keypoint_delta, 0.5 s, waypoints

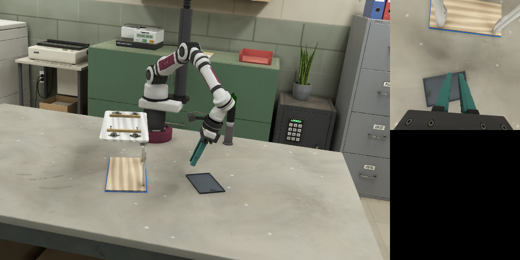R 47 587 1401, -34 94 6, -9 -10 99, 16. Camera 669, 3 32 95, 100 -9 0

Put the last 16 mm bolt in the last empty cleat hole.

R520532456585506464587520464
